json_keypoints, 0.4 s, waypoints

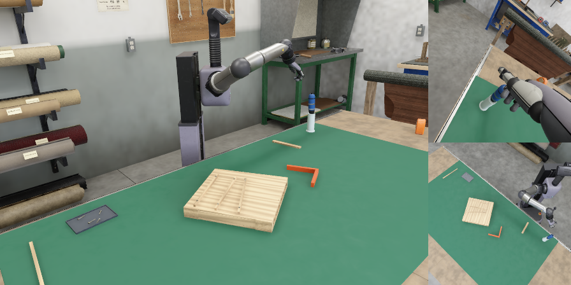R 453 -109 296, -22 10 -97, 88 46 -15, 0, tips 54 80 67, 19 68 88, 4 71 93, -11 65 89. Base. Camera 262 -1897 654, -12 92 -37, 99 11 -4
{"arm": {"points": [479.4, -121.8, 412.5, 444.1, -114.1, 297.7, 461.6, -104.9, 294.6], "thumb": [54.4, 80.3, 66.7], "index": [19.1, 68.0, 87.7], "middle": [4.2, 70.6, 93.0], "ring": [-10.8, 65.3, 88.6]}, "base": [0.0, 0.0, 0.000]}

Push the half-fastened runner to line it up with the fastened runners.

{"arm": {"points": [470.5, -132.6, 440.8, 461.1, -136.1, 320.8, 479.9, -129.2, 320.8], "thumb": [54.4, 80.3, 66.8], "middle": [3.9, 69.8, 93.5], "ring": [-10.7, 64.7, 88.7]}, "base": [0.0, 0.1, 0.000]}
